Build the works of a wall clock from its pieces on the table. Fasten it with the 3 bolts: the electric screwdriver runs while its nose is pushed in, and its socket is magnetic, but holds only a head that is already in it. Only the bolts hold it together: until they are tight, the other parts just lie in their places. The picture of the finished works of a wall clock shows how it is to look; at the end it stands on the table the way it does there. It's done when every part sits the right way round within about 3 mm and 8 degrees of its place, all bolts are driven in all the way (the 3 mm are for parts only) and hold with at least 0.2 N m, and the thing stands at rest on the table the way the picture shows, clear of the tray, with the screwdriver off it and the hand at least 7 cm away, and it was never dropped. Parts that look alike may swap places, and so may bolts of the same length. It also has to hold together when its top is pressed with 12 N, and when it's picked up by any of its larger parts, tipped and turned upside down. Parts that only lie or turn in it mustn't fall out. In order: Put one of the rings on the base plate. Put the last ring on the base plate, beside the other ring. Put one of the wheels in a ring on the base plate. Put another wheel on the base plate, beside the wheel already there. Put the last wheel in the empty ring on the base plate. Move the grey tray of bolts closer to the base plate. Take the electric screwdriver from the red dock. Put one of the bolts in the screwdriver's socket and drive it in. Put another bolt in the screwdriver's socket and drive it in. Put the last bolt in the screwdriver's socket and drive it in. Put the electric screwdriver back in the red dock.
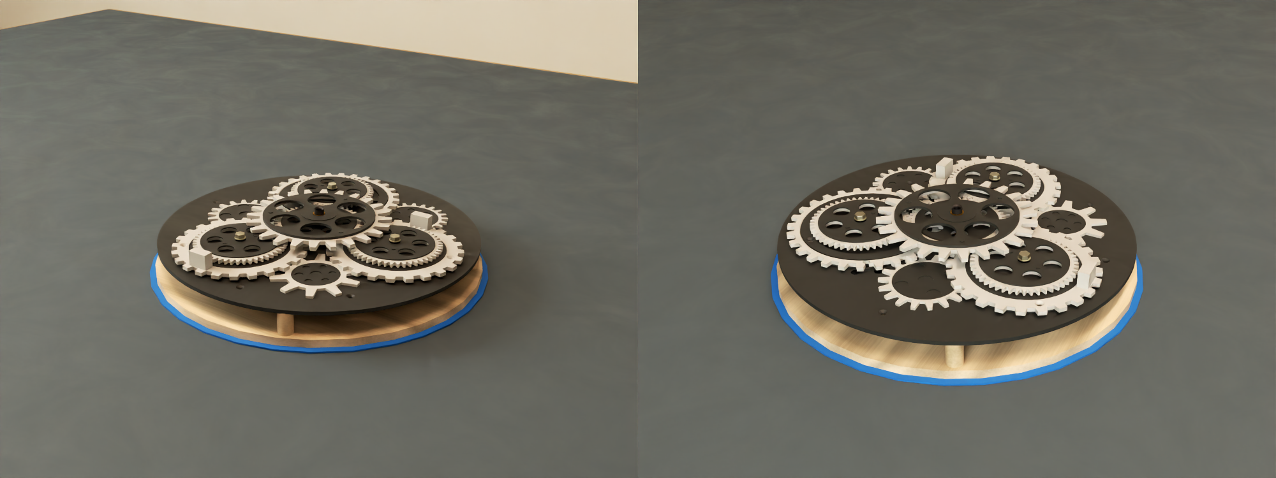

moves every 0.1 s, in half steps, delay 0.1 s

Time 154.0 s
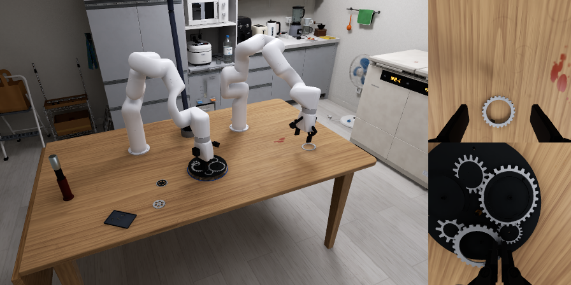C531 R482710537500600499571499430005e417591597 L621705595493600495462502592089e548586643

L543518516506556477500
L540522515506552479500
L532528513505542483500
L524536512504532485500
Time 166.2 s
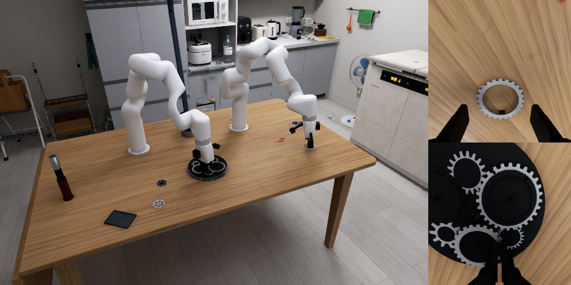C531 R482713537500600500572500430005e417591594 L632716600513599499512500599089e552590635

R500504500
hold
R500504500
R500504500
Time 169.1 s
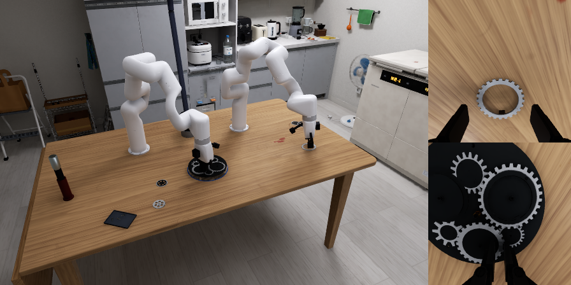C531 R482711537501600500572500430014e413590588 L632716600513599499512500599089e552590635

R500472500
R501482498
R500490500
R500496500
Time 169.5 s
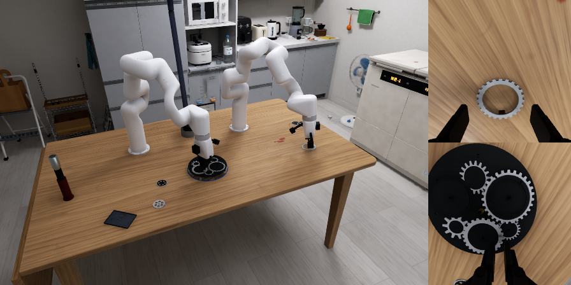C531 R482706537501600500572500430014e409588589 L632716600513599499512500599089e552590635

hold
hold
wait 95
L502510501502500501500
L504520501501500502500
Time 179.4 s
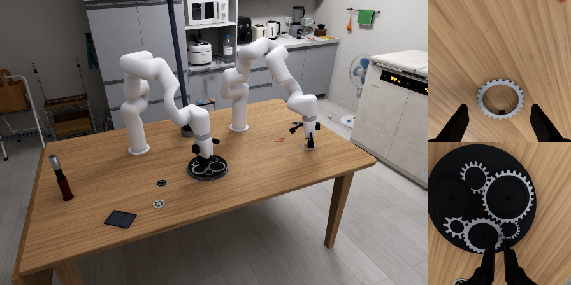C531 R482705537501600500572500430014e409588589 L632716600513599499512500599089e552590635

L502524501
L502520501
L498518499
L499516502
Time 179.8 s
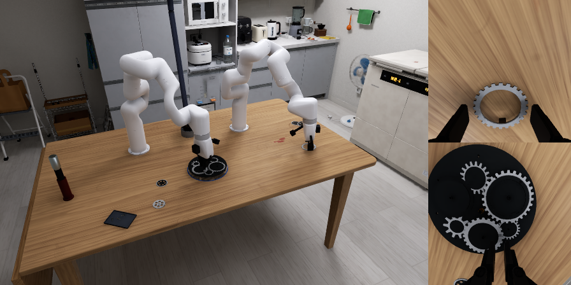C531 R482705537501600500572500430014e409588589 L633720600512599499512499599089e554592632

L502508501
hold
hold
L499500502500500500488
hold
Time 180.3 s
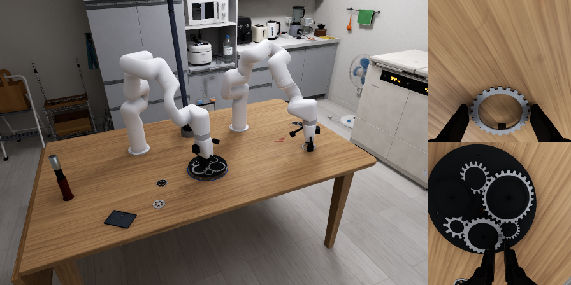C531 R482705537501600500572500430014e409588589 L633722600512599499512499599089e555593631

hold
hold
hold
hold
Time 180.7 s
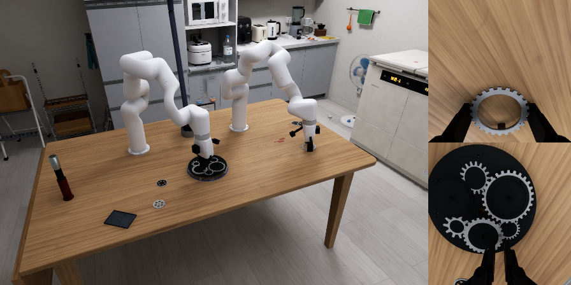C531 R482705537501600500572500430014e409588589 L633722600512599499512499599083e555593631

L500500500502500501492
hold
hold
hold
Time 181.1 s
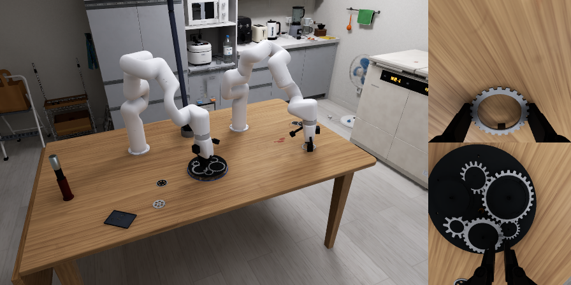C531 R482705537501600500572500430014e409588589 L633722600512599500513499599082e555593631

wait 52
R500486500 L500488500
R501468498500502500513 L501472498
R501454498503504497500 L488454491499496504500
R498456501510506492500 L467446485497492512500
R497468503516508486500 L441448474496488522500
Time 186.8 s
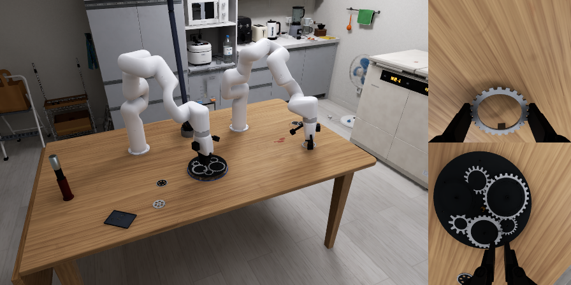C531 R482701537501600500571500430014e406587590 L632718600512599500512499599082e553591634

R499478504522512481500 L418458466494484531500
R495488505526514480500 L402466458493484535500
R497486503529516477500 L397470458492482537500
R495488505529518475500 L399472459494482538500
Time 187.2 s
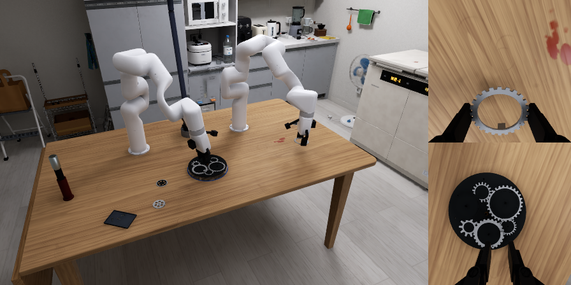C531 R481695538514598515565502424027e401585590 L616708593493600495500505600082e548586643

R497488505529518475500 L400472457494482538500
R498486501529518475500 L398468455492480537500
R495486503529516475500 L398468456492480537500
R493488504529516475500 L398470456492482537500
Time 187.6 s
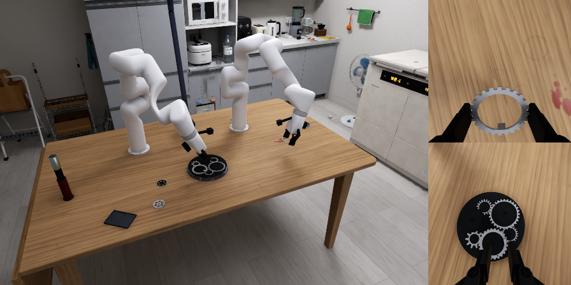C531 R481692539534589531556508417027e399585589 L595702584469594488485507599082e546585648

R495486505529516475500 L399472459494484538500
R495486503529518475500 L397472458496484538500
R494486500529518475500 L396470456496484538500
R493488502529516475500 L398470457498486539500
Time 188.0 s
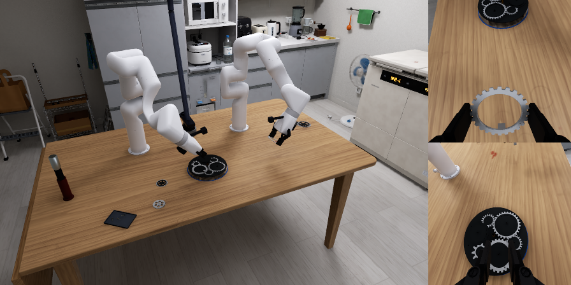C531 R480689540551575542549515414027e397585587 L577697577450585481472506596082e544584651

R495486503529516475500 L402470458500486539500
R496484501529518475500 L403470460500486539500
R494484500531518475500 L399472459501488542500
R494486500531516475500 L399472459501490542500
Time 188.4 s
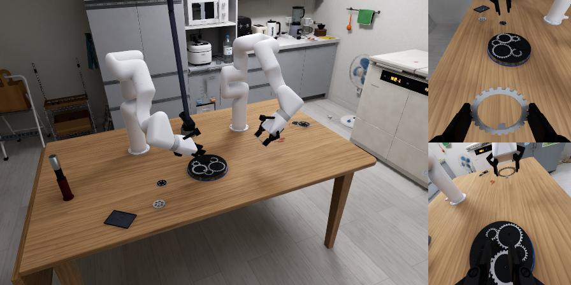C531 R479686540569555548541525412027e397586583 L556690568432569474462497592082e543584650

R494486500529516475500 L400470457502490540500
R493488502529516475500 L402468456504490540500
R494486500529518475500 L398468457503492542500
R497488503527516476500 L402468458504492540500
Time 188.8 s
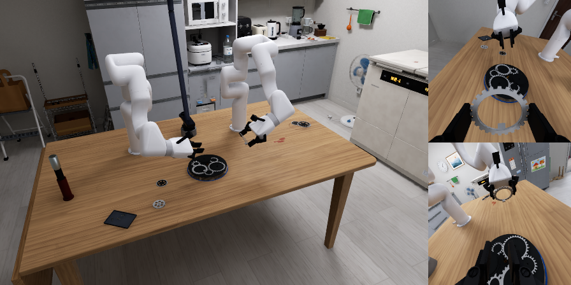C531 R478682540584527547535538414027e398587579 L532683558416545469458481589082e542585645

R499488504526514478500 L400468457503492542500
R507488506522512481500 L407468459504492540500
R516492508517510484500 L412470464505492536500
R522496512511506490500 L425474470504492532500
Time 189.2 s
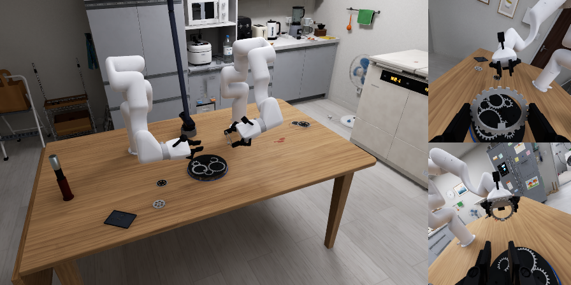C531 R478680541591506540533548418027e400589574 L511676549408520466461466586082e541587639

R524500512 L437480473503494528500
R518500509 L454488478503494521500
Re510502503 L467490483500496515500
L485498494
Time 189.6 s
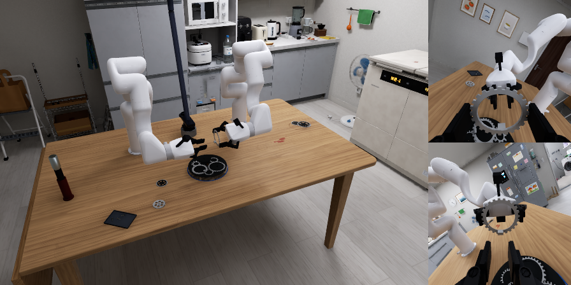C531 R483679543592500538533550420027e402590574 L498672544407503463465457583082e539589634

L492498498
hold
hold
hold
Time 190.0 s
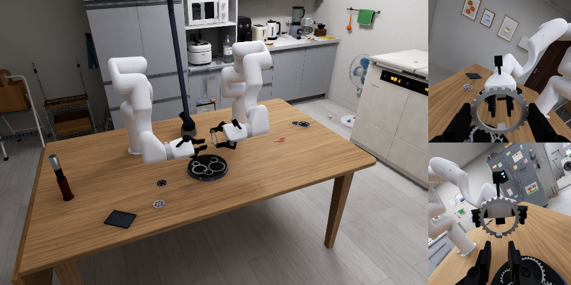C531 R482679543593500538532550420027e403590574 L496671543408500462466456583082e539589633

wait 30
R502500501
R513498506501500498500
R526496511
R531498514501498498500
R529498510501500498500
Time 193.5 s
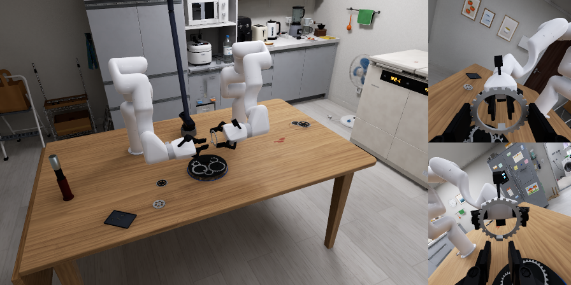C531 R484679544593499538533550420027e403591574 L496671543408500462466456583082e539589633

R522500510
R518500509
R510500503
hold
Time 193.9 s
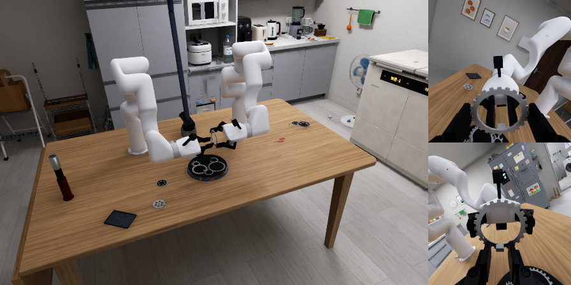C531 R490679546592498538534550420027e405591574 L496671543407500462466456583082e539589633

hold
hold
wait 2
Re491500494
R500500500500500500473
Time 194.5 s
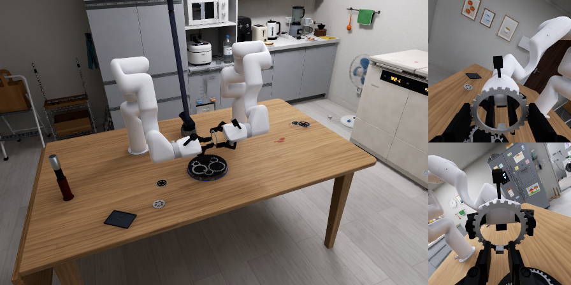C531 R491679546592499538534550420027e405591575 L496671543408500462466456583082e539589633

hold
hold
hold
hold
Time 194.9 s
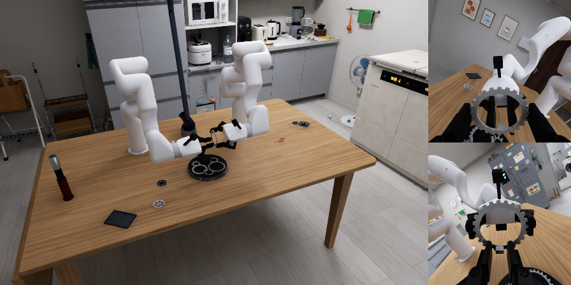C531 R491679546592499538534550420024e404591574 L496671543407500462466456583082e539589633

hold
hold
hold
hold
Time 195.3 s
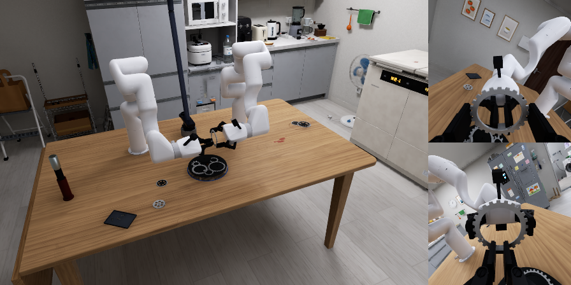C531 R491679546592499538534550420012e404591574 L496671543407500462466456583082e539589633

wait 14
L500500500500500500514
hold
hold
hold
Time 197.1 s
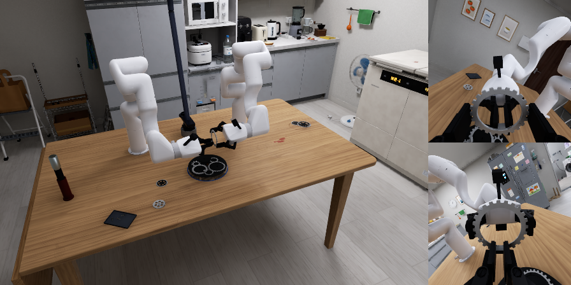C531 R491679546592499538534550420011e404591574 L496671543408500462466456583084e539589633

hold
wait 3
L504500501
L517500507
L535502515500500500488e501498504
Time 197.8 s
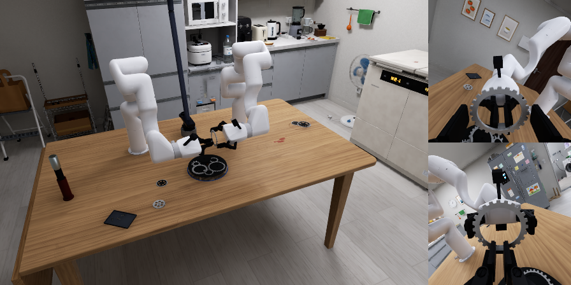C531 R491679546592499538534550420011e404591574 L496671543407500462466456583089e539589633

L556504523501500498500
R496500499 L568506524502502492500
R483500493 L576510516502504484500
R471500490499500502500 L574514509505508474500
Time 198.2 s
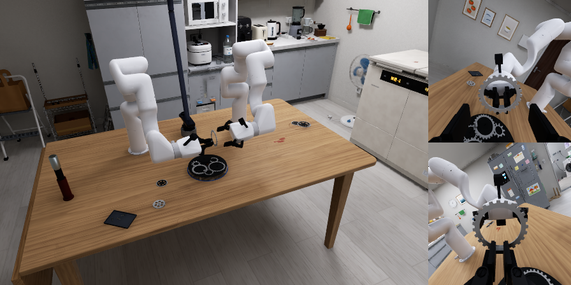C531 R491679546592498538534550420011e404591574 L506672547408503462465456583081e540588635

R469500494500500508500 L578518504505508466500
R478502507500502515500 L575520499505508464500
R484504514500504525500 L576522501506510462500
R491506525498504531500 L576522501508510463500
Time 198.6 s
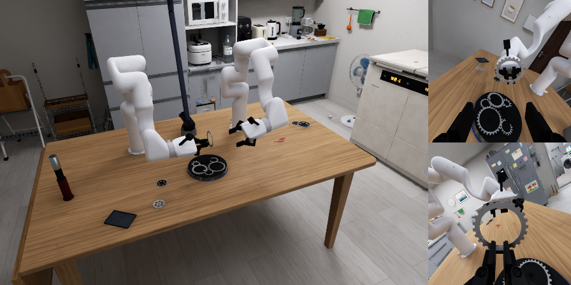C531 R485679545593502538532552420011e400589576 L520675549408520466461461583077e542588637

R494506530497504536500 L576522503506508462500
R491508533498506541500 L576522501506508462500
R491508533499506541500 L576520503506508462500
R489508532499506541500 L574520503508510463500
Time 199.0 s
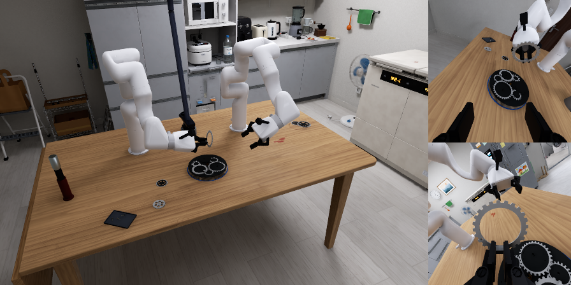C531 R483680551590526534514557419011e391583589 L538680549416548474456469584077e543588638

R491508533498506541500 L574520501508510463500
R492506531496508540500 L572522500506508462500
R492510529496508538500 L572522500506508462500
R493514527496508538500 L574520501506510460500
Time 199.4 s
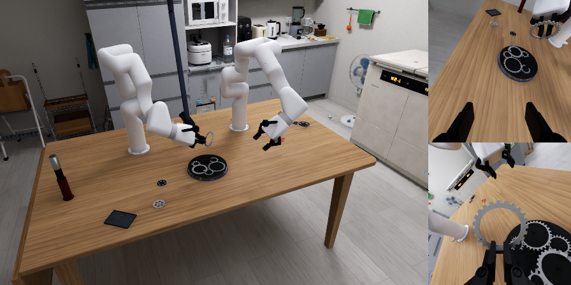C531 R481682557582549531496558419011e381582601 L552684549429567481454476586077e544588637

R491518527496510540500 L574520501506510462500
R491518525496510540500 L572520502506508462500
R492522523496510540500 L574522503508508463500
R493526519494512538500 L574520501506508462500
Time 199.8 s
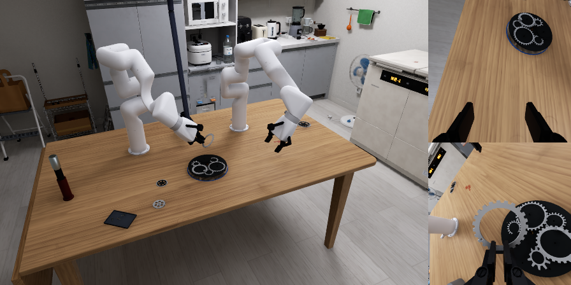C531 R479685563567570524475552418011e377582607 L568688550448585488455485588077e544589635

R493526519493514535500 L573522505508508463500
R491530518492514537500 L574520503506508462500e490506485
R492530514492514537500 L568518499505508464500
R494530515492514537500 L564518500507508467500
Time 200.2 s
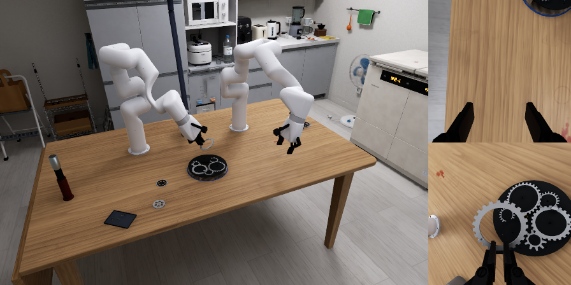C531 R477691567544589515453536420011e379582608 L586693550475597495458494590077e543590632

R494530513490514537500 L554514500505506472500
R493532513491514535500 L543512501504504478500
R493532513493514533500 L532510502502504484500
R493536511494512531500 L520506501501502488500
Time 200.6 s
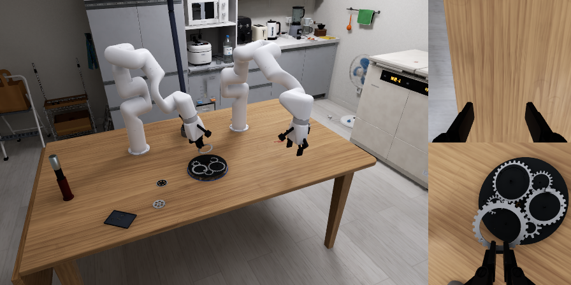C531 R476697570520598506438517424011e385582607 L598696551495600499461499592077e542592629

R496542509493510525500 L510504501
R496544507495506517500
R499536504497504510500
R500528500
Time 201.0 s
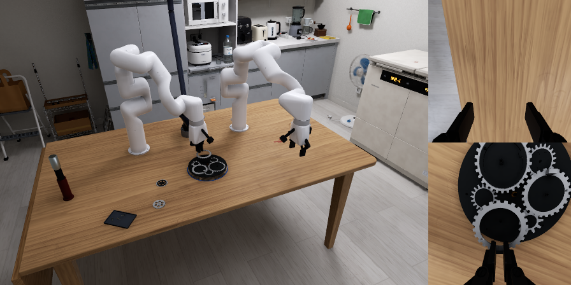C531 R475706572502600501431502428011e394583599 L601696551500600500462500592077e542592628

hold
hold
R500500500
hold
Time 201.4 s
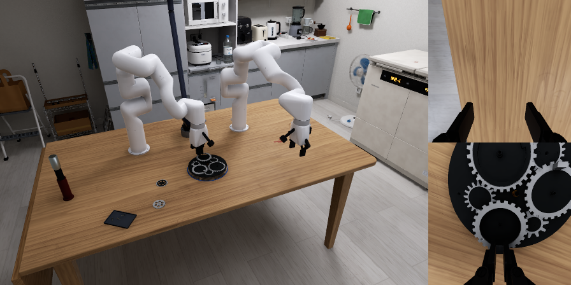C531 R475709572500600500430500429011e396583595 L601696551500600500462500592077e542592628

hold
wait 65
R500504500
R500506500498500499500
R500508500
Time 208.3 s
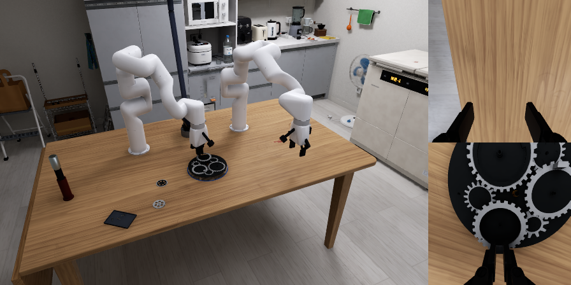C531 R475710572500600500430500429011e396584595 L601696551500600500462500592077e542592628

R502508501
hold
hold
R500500500
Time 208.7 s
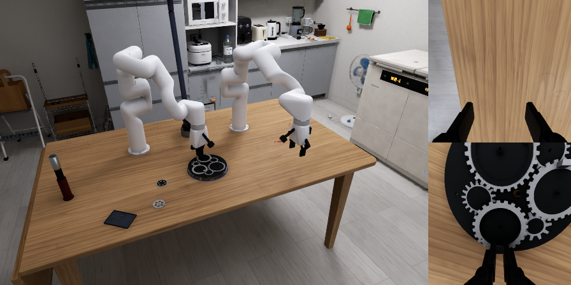C531 R475711572500600500430500429011e397584594 L601696551500600500462500592077e542592628

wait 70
R500502500500498500500
hold
R500504500
R500504500
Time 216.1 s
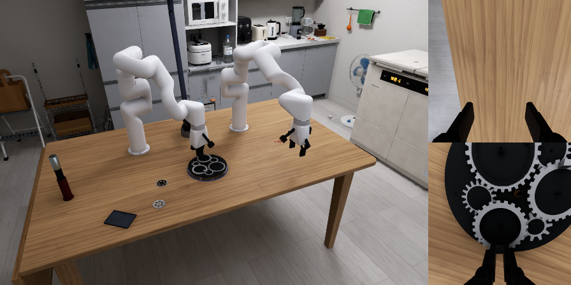C531 R475712572500600500431500428011e398584594 L601696551500600500462500592077e542592628

R500504500
R500504500
hold
R500504500
